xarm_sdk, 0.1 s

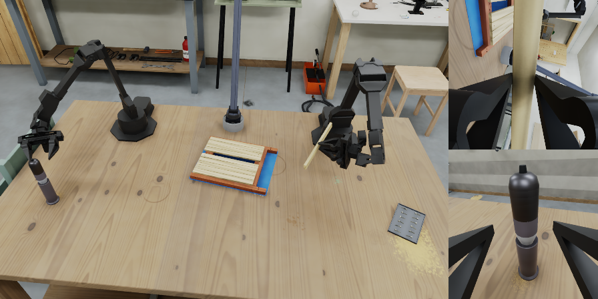R 473 -663 166, 91 33 -26, 35 -94 0, 60. L 303 352 166, -48 -86 -16, 5 -21 98, 21. Camera 1300 84 1005, -74 -7 -66, -10 100 0
right.set_servo_cartesian([472.9, -662.8, 166.1, -179.8, -75.0, 20.0])
right.set_gripper_position(772)
left.set_servo_cartesian([303.5, 352.1, 165.9, 99.2, 8.4, -27.8])
left.set_gripper_position(267)

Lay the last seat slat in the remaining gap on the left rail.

right.set_servo_cartesian([472.8, -662.6, 166.0, -179.6, -75.0, 19.9])
left.set_servo_cartesian([302.8, 321.0, 149.9, 110.2, 8.4, -40.8])
left.set_gripper_position(211)
